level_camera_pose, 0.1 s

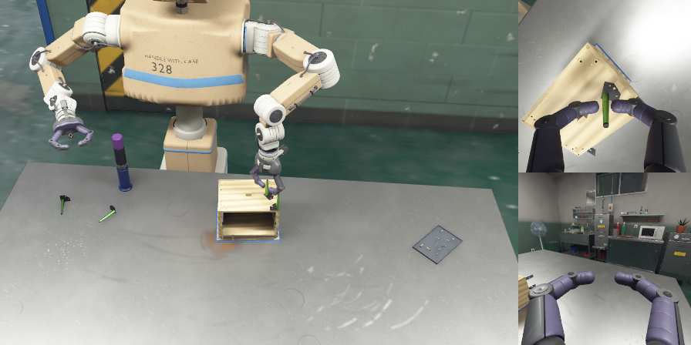R -522 1104 1338, 38 0 -93, -93 1 -38, 26, tips 0 -21 130, 0 21 131. L 60 1256 1330, -1 100 0, 77 0 -64, 15, tips 0 16 127, 0 -15 127. Base. Camera 1416, 2 66 75, 100 -3 0
R370776585538500407407501462026t500500500i500500500 L515814583499600500577500436015t500500500i500500500 B500500500

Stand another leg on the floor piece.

Ri500499500 L515814583499600500577500436000t500491496i500514493
